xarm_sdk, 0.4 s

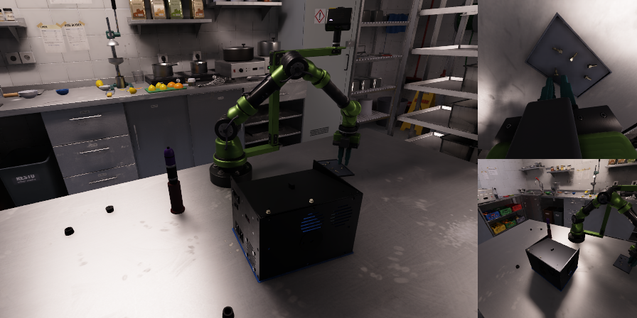R 152 444 32, 0 0 -100, -83 -56 0, 15. Camera 886 -369 524, -83 38 -42, 43 90 -3
arm.set_servo_cartesian([152.1, 444.1, 31.5, -179.9, 0.1, -56.0])
arm.set_gripper_position(139)

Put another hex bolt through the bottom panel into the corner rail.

arm.set_servo_cartesian([152.4, 444.6, 18.9, -179.9, 0.1, -55.9])
